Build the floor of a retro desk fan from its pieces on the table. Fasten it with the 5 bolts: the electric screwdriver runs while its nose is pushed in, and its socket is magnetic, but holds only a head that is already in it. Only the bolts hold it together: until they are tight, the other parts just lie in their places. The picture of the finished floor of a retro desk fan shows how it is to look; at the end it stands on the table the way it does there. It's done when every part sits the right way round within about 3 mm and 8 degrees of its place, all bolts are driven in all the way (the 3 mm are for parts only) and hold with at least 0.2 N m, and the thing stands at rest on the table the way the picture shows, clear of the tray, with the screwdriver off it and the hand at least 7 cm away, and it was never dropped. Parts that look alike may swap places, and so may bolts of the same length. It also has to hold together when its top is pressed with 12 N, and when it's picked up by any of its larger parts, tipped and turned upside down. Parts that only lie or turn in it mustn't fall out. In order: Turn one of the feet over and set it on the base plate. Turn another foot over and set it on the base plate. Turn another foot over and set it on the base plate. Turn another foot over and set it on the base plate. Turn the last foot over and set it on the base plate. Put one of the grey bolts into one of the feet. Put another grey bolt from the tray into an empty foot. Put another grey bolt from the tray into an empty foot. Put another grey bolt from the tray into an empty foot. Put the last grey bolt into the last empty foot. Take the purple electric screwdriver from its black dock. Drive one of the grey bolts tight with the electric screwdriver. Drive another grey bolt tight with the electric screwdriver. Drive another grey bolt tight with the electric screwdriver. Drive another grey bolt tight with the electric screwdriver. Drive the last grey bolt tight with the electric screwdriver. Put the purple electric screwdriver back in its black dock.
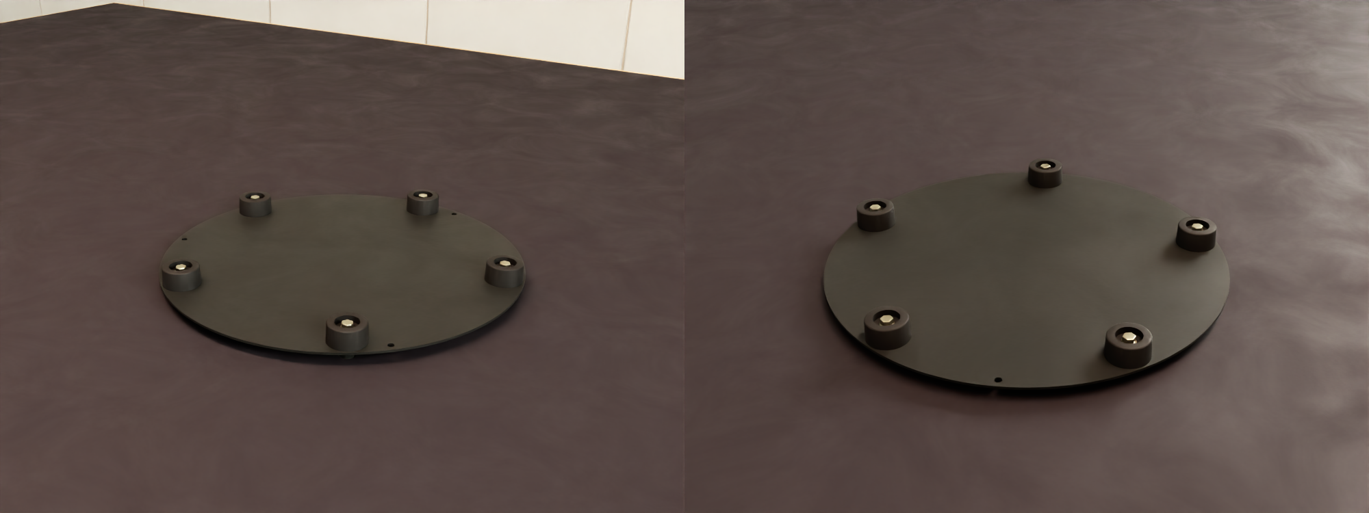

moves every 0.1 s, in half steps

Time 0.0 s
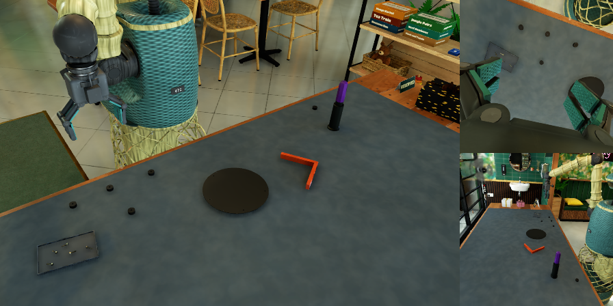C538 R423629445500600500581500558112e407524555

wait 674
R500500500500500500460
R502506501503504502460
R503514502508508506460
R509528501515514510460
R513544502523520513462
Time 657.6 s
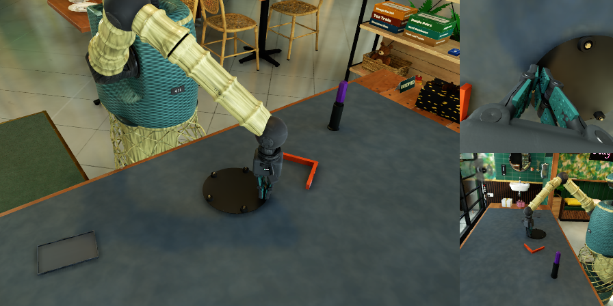C538 R534696463502599510402500519013e441571493

hold
hold
R500498500500500500508
R500494500
R503488499
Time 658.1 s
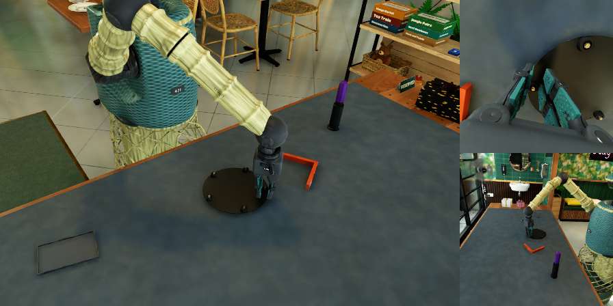C538 R534695463502599510402500519020e440570493

R503484499
R503484499
R503488499
hold
hold
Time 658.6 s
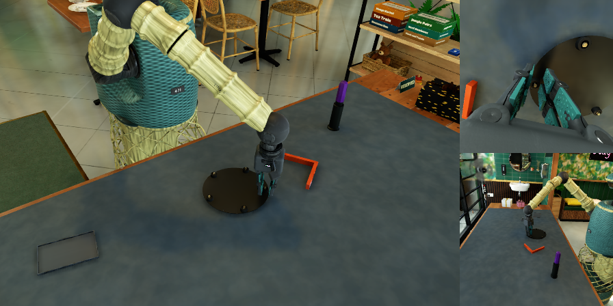C538 R535693463502599510402500519020e440569493

hold
hold
hold
hold
hold
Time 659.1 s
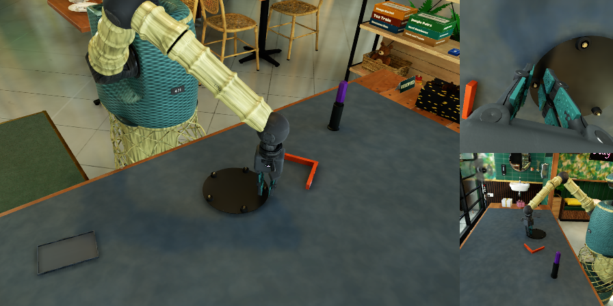C538 R535693463502599510402500519020e440569493

hold
hold
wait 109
R500498500
R502494501
R503488502
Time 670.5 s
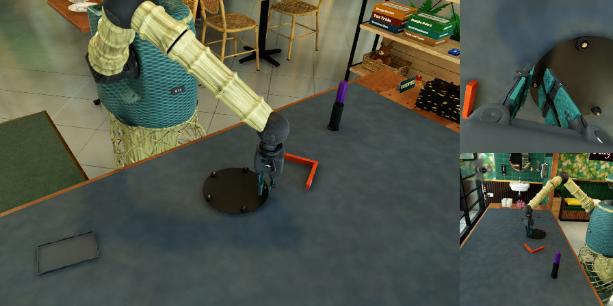C538 R535692463502599510402500519020e440569493

R507476512500496500500
R514468522499494502500
R526460537497492501500
R534456550497488501500
R525468538500490500500e499496502
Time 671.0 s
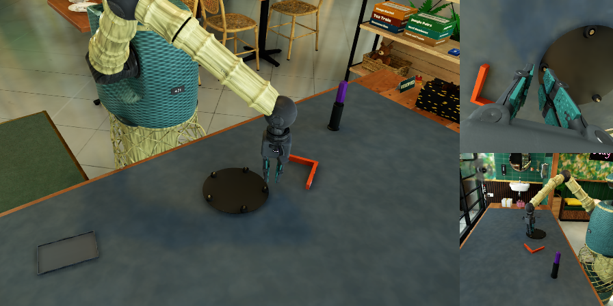C538 R541683470501600509401500512020e442565499

R510488514e478522465
R501502498e467536449
Re465540445
R501498503e467542446
Re469546450
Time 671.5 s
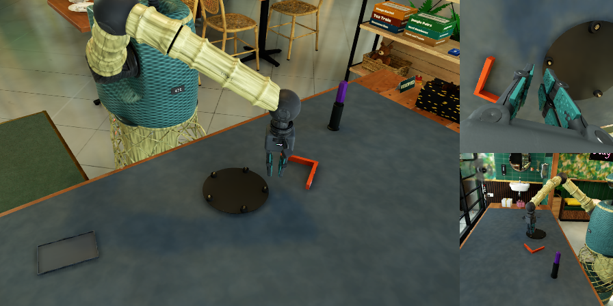C538 R542681472501600509401500511020e434573487

Re470550451
Re472554452
R508494510500498500532e484546463
R529476539497490501500
R552460566497484501500e542490524
